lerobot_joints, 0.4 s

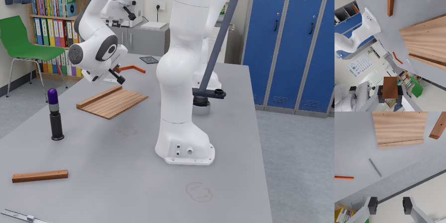R joints 11 -25 15 146 10 43 44, 468 -156 344, 23 13 -96, 39 89 22, 42. L joints 5 -7 9 157 80 68 89, 374 117 216, -18 -89 -41, 61 23 -76, 16. Camera -71 1325 632, 15 -89 -44, -98 -19 5
{"right_j1.pos": 11.0, "right_j2.pos": -24.6, "right_j3.pos": 15.0, "right_j4.pos": 146.1, "right_j5.pos": 10.4, "right_j6.pos": 42.7, "right_j7.pos": 43.5, "right_grip.pos": 52, "left_j1.pos": 5.3, "left_j2.pos": -7.3, "left_j3.pos": 9.3, "left_j4.pos": 156.7, "left_j5.pos": 80.2, "left_j6.pos": 68.5, "left_j7.pos": 89.0, "left_grip.pos": 21}

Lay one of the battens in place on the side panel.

{"right_j1.pos": 13.0, "right_j2.pos": -29.4, "right_j3.pos": 24.8, "right_j4.pos": 153.2, "right_j5.pos": 17.3, "right_j6.pos": 29.5, "right_j7.pos": 63.9, "right_grip.pos": 52, "left_j1.pos": 10.8, "left_j2.pos": -0.5, "left_j3.pos": 14.4, "left_j4.pos": 148.1, "left_j5.pos": 92.8, "left_j6.pos": 65.6, "left_j7.pos": 99.5, "left_grip.pos": 0}
